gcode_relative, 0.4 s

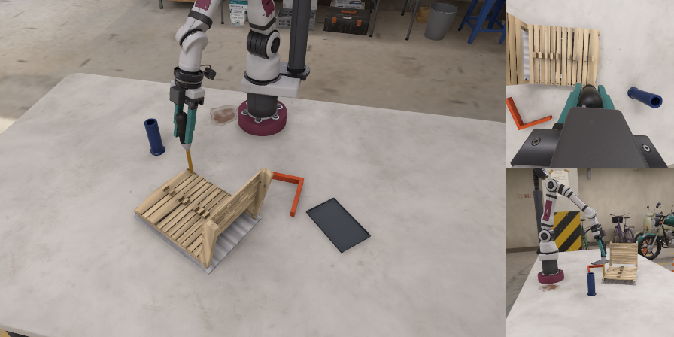R 334 -144 179, 25 -14 -96, -46 -89 1, 31. Camera 993 191 765, -69 -16 -70, -22 98 -1

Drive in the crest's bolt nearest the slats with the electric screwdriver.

G91 G1 X0.0 Y0.0 Z0.0 A0.0 B0.0 C0.0 S0.0
